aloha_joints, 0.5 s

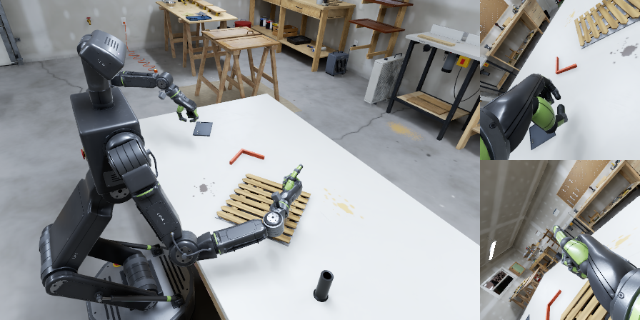R joints 14 29 10 82 119 -50 3, 553 -289 224, 25 96 10, 95 -27 16, 0, tips 66 94 79, 22 35 65, 6 32 58, -12 29 53, -27 35 68. L joints 32 81 -34 125 81 -56 5, 401 290 173, -1 -1 -100, -82 58 0, 4, tips 18 -33 106, 18 -61 108, 7 -44 74, -10 -40 66, -21 -39 59. Torso joints 396. Base. Camera -54 -1002 942, 41 70 -59, 88 -48 4
[0.564, 1.421, -0.587, 2.174, 1.413, -0.981, 0.080, 0.04, 0.018, -0.033, 0.106, 0.018, -0.061, 0.108, 0.007, -0.044, 0.074, -0.010, -0.040, 0.066, -0.021, -0.039, 0.059, 0.243, 0.509, 0.171, 1.436, 2.077, -0.866, 0.053, 0.00, 0.066, 0.094, 0.079, 0.022, 0.035, 0.065, 0.006, 0.032, 0.058, -0.012, 0.029, 0.053, -0.027, 0.035, 0.068, 0.396, 0.000, 0.000, 0.000]

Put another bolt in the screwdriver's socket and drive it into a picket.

[0.566, 1.419, -0.586, 2.173, 1.413, -0.984, 0.081, 0.04, 0.018, -0.033, 0.106, 0.018, -0.061, 0.108, 0.006, -0.044, 0.074, -0.010, -0.040, 0.066, -0.021, -0.039, 0.059, 0.244, 0.484, 0.193, 1.420, 2.056, -0.892, 0.049, 0.00, 0.065, 0.095, 0.079, 0.022, 0.037, 0.061, 0.005, 0.036, 0.056, -0.012, 0.031, 0.050, -0.027, 0.036, 0.065, 0.396, 0.000, 0.000, 0.000]
